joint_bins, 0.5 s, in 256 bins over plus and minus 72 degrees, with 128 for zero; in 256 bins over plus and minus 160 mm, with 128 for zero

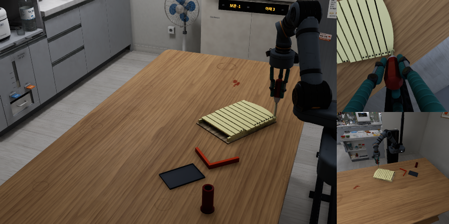R joints 10 56 29 99 -17 59 100, 362 -378 150, 0 -2 -100, -2 -100 2, 32. Torso joints 710. Base. Camera 192 1249 945, 34 -80 -49, -92 -39 -2

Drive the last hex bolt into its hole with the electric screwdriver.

128 128 128 128 128 127 128 39 128 128 128 128
